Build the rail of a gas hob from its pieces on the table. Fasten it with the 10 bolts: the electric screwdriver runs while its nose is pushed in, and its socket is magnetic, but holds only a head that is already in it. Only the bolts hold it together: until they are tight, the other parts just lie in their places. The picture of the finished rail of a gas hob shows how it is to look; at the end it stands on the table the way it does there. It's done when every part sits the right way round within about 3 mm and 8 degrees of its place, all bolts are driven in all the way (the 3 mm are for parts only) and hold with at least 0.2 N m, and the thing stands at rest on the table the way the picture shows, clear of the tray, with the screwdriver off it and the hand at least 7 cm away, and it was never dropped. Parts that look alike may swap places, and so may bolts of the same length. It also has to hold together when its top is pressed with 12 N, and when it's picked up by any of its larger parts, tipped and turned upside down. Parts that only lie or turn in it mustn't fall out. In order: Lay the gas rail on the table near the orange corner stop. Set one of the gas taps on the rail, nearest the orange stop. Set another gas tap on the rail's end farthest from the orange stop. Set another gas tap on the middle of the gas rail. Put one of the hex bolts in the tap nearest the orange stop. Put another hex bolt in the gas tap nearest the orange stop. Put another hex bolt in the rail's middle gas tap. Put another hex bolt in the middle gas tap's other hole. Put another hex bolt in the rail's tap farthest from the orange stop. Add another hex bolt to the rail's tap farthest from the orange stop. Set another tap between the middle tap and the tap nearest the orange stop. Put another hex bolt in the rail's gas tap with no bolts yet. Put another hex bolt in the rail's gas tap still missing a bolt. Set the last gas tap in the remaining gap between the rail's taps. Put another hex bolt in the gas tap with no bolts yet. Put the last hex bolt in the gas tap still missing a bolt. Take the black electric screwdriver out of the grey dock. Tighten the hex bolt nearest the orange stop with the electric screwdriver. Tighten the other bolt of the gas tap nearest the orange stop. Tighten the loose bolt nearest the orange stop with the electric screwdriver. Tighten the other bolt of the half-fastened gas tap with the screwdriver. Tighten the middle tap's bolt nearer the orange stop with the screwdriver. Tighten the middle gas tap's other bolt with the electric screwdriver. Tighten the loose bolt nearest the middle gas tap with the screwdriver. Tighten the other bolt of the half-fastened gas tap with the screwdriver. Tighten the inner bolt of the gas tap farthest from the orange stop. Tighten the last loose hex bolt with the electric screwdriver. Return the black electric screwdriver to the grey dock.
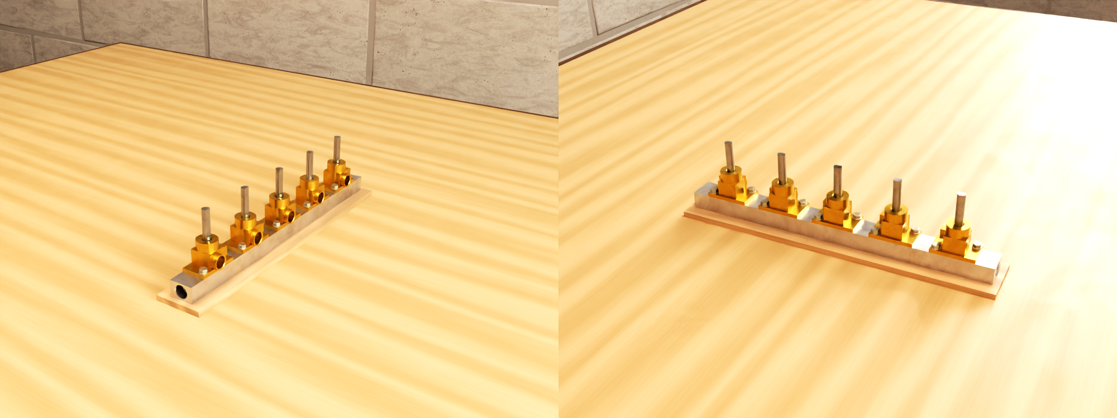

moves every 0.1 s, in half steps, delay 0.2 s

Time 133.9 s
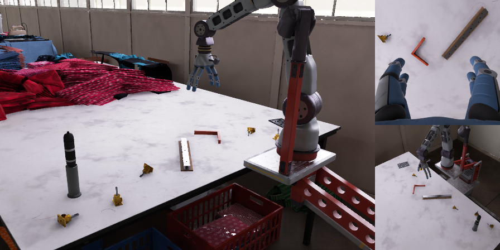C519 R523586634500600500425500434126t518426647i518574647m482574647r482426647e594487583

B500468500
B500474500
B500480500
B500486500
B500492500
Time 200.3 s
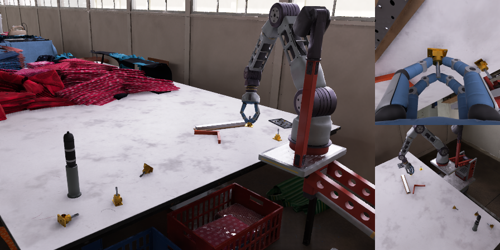C519 R584641678496594465596495474016t518485646i518517646m482506643r482493643e609507646

R406478504496466498500i499486495
R410478506494464500500i499486495
R414478506494464500500i499486495
R416480506492464498500i499486495
R414480506492464498500i499486495
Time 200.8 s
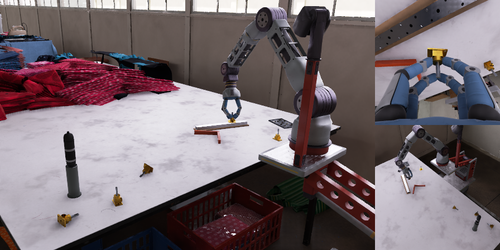C519 R561636680508592462600493504016t518485646i518516646m482506643r482493643e595512645

R412480510490464500500i499486495
R408480510490464500500i499486495
R404486510488466500500i499486495
R412496506490472500500i499486495
R438522505492480500500i499486495
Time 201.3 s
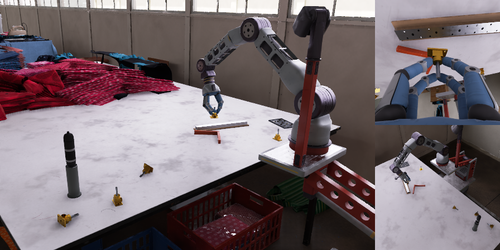C519 R537630682522589460593493537016t518485646i518516646m482506643r482493643e579523647

R466538503494486500500i499486495
R488540502i499486495
R498526500i499486495
R500516500500500502500i499486495
R500510500i499486495
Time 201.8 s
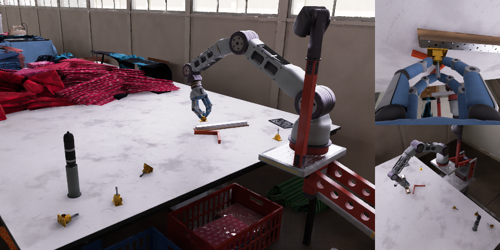C519 R526637683529586458586496550016t518485646i518516646m482506643r482493643e567538650

R500508500i499486495
Ri499486495
Ri499486495
Ri499486495
Ri499486495
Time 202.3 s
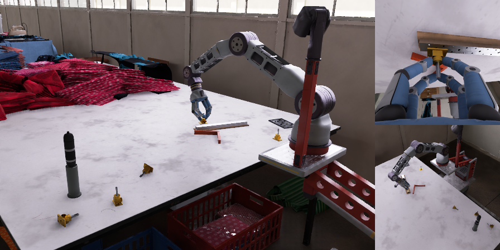C519 R526639683528586458586496550016t518485646i518516646m482506643r482493643e567539650

Ri499486495
Ri499486495
Ri499486495
Ri499486495
Ri499486495
Ri499486495
Ri499486495
Ri499486495
Ri499486495
Ri499486495
Ri499486495
Ri499486495
Ri499486495
Ri499486495
Ri499486495
Ri499486495
Ri499486495
Ri499486495
Ri499486495
Ri499486495
Ri499486495
Ri499486495
Ri499486495
Ri499486495
Ri499486495
Ri499486495
Ri499486495
Ri499486495
Ri499486495
Ri499486495
Ri499486495
Ri498486495
Ri498486495
Ri498486495
Ri498486495
Ri498486495
Ri498486495
Ri498486495
Ri498486495
Ri498486495
Ri498486495
Ri498486495
Ri498486495
Ri498486495
Ri498486495
Ri498486495
Ri498486495
Ri498486495
Ri498486495
Ri498486495
Ri498486495
Ri498486495
Ri498486495
Ri498486495
Ri498486495
Ri498486495
Ri498486495
Ri498486495
Ri498486495
R500500500i498486495
R498506500498500498500i498486495
R498510500496500496500i498486495
R498512500i498486495
R498510498496500498500i498486495
Ri498486495
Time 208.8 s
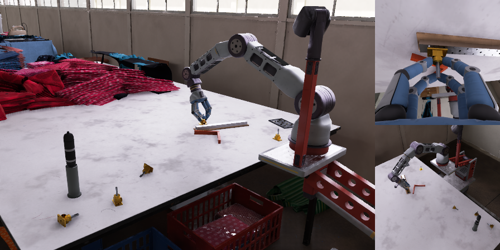C519 R525641683529585457586496550016t518485646i518516646m482506643r482493643e566541651

R500504500i498486495
Ri498486495
Ri498486495
Ri498486495
Ri498486495
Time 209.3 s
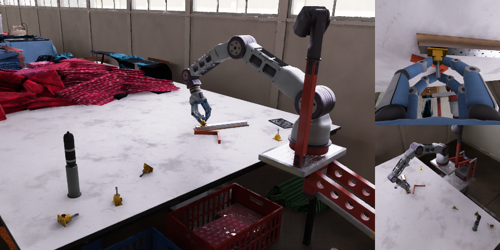C519 R525642682530584455586496550016t518485646i518516646m482506643r482493643e565543652

Ri498486495
Ri498486495
Ri498486495
Ri498486495
Ri498486495
Ri498486495
Ri498486495
Ri498486495
Ri498486495
Ri498486495
Ri498486495
Ri498486495
Ri498486495
Ri498486495
Ri498486495
Ri498486495
Ri498486495
Ri498486495
Ri498486495
Ri498486495
Ri498486495
Ri498486495
Ri498486495
Ri498486495
Ri498486495
Ri498486495
Ri498486495
Ri498486495
Ri498486495
Ri498486495
Ri498486495
Ri498486495
Ri498486495
Ri498486495
Ri498486495
Ri498486495
Ri498486495
Ri498486495
Ri498486495
Ri498486495
Ri498486495
Ri498486495
Ri498486495
R500502500i498486495
R500508500i498486495
R500508500i498486495
Ri498486495
Ri498486495
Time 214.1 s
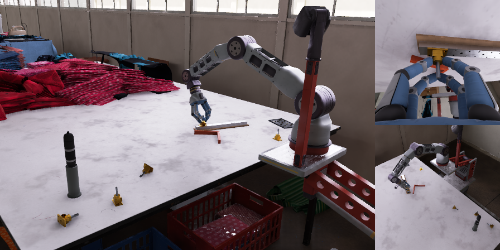C519 R525643682530584455586496550016t518485646i518517646m482506643r482493643e565544652

Ri498486495
Ri498486495
Rt500506498i499491497m500498499r500502499
Rt500501500i500498500m500499500r500501500
Rt500499500i500501500m500501500r500499500
hold
Rt500499500i500501500m500501500r500499500
Rt500499500m500502500r500499500
Rt500496500i500504500m500504500r500496500
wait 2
Ri500501500m500507502r500494502
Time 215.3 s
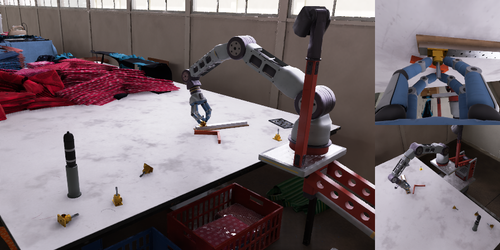C519 R525643682530584455586496550023t518481646i518520647m482509643r482490644e565544652

Ri500499500m500508502r500493502
Rm500508502r500493502
Rm500505502r500495502
Rm500503501r500496501
Rm500502501
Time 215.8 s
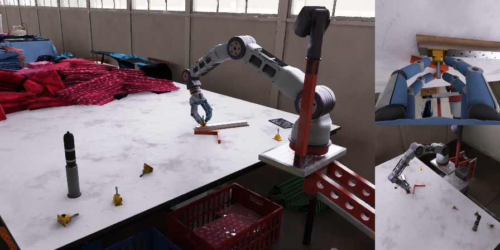C519 R525643682530584455586496550026t518479646i518521647m482518645r482482646e565544652

hold
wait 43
R500492500
R500480500
R500464500
R500450500
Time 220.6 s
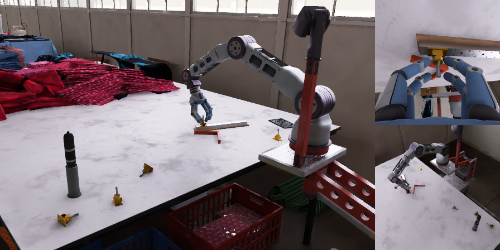C519 R525642682530584455586496550026t518479646i518521647m482520646r482479646e565544652

R500446500
R500454500
R500472500
R500488500
hold
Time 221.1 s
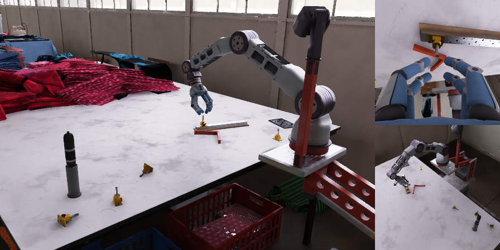C519 R525630682530585456586496550026t518479646i518521647m482520646r482479646e568538650

R500500500
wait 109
R500494500
R500480500
R500468500
R500464500
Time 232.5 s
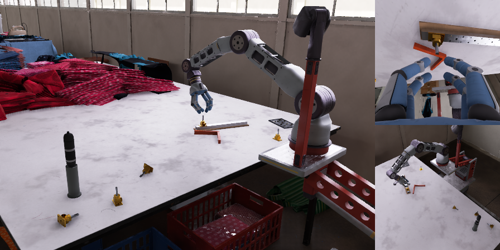C519 R525629682530584455586496550026t518479646i518521647m482520646r482479646e568537649

R500470500
hold
hold
hold
hold
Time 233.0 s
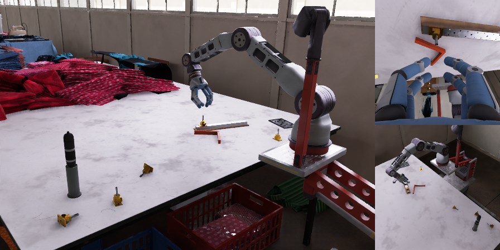C519 R525621682530584456586496550026t518479646i518521647m482520646r482479646e569534648

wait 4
B500497500
B500487500
B500474500
B499467500
B499472500
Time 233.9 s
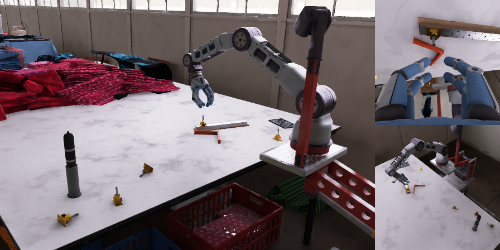C519 R528622685530584456586496550026t518479646i518521647m482520646r482479646e570534649

hold
hold
hold
hold
hold
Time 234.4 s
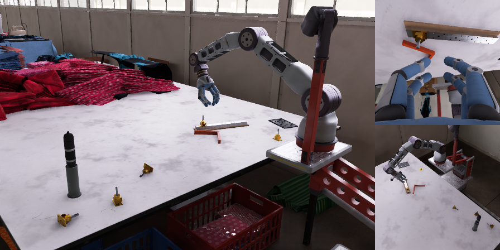C519 R534622690530584455586496550026t518479646i518521647m482520646r482479646e579534656

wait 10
Rt500499500i500501500m500502500r500499500
R494502486498494504500t500497500i500503500m500504500r500497500
R485502466496484510500
R477502445494470516500m500502500
R470504431491460524500
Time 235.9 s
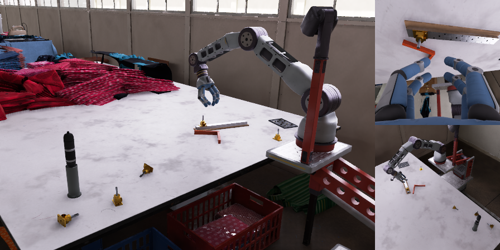C519 R534622689530584455586497552028t518478646i518522647m482522647r482478646e578534655

R462506417487444532500
R458506409485430538500
R458508407485422542500
R458510413483420542500
R458508421483418542500
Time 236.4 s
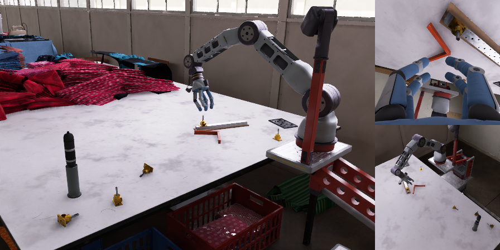C519 R525623670527587460553521582032t518476646i518524647m482524647r482476646e575526644

R458510427485418540500
R458508429487418540500
R456510429487416538500
R454508431489414536500
R452510431489414534500
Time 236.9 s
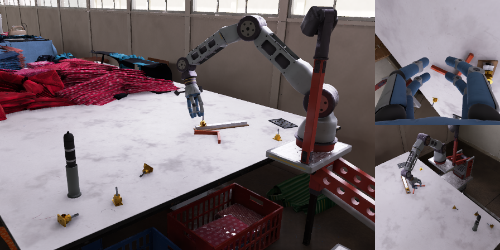C519 R514626649522592466471539587032t518476646i518524647m482524647r482476646e572521631

R452508431491414534500
R452508431491414534500
R452506429491412532500
R450506427493412530500
R450504425495412530500
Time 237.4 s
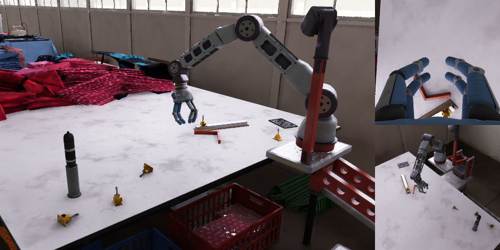C519 R501628630517595473409525532032t518476646i518524647m482524647r482476646e567520619

R450502423495410528500
R448502421497410526500
R450504417497410524500
R452502413497410524500
R454502411499410524500
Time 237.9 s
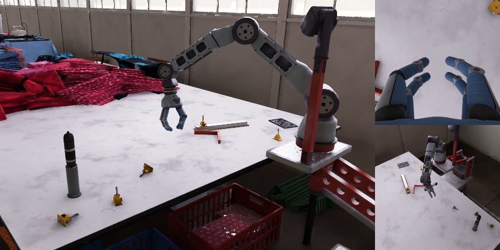C519 R487630610512597480412500452032t518476646i518524647m482524647r482476646e561523607

R454500407501410522500
R454500405500408520500
R456502401502408518500
R457502397502410518500
R459502395504412516500
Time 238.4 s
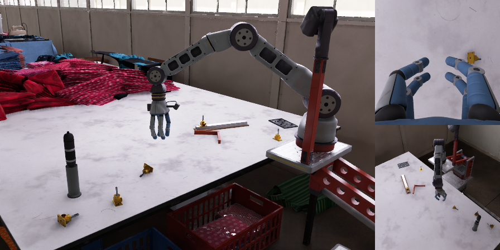C519 R474630587506599487480488403032t518476646i518524647m482524647r482476646e556527593

R459502397504414514500
R461510397504420512500
R464520401504428510500
R474536427504438508500
R487554456504450506500
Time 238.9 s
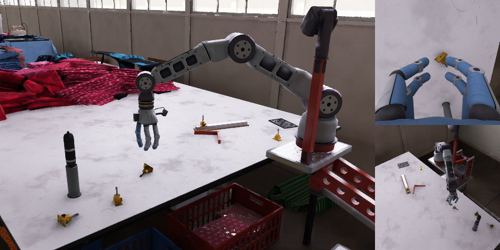C519 R463631559501600494558494419032t518476646i518524647m482524647r482476646e551538577

R498554482502466504500
R502544492502478504500
R502526500502488502500
hold
hold
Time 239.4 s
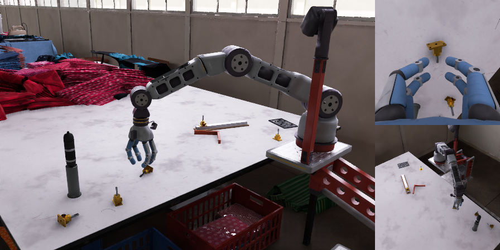C519 R459643548499600497586500449032t518476646i518524647m482524647r482476646e547547569

hold
R500500500
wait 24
R500508500
R500522500498498502500
R500532502
R502534502
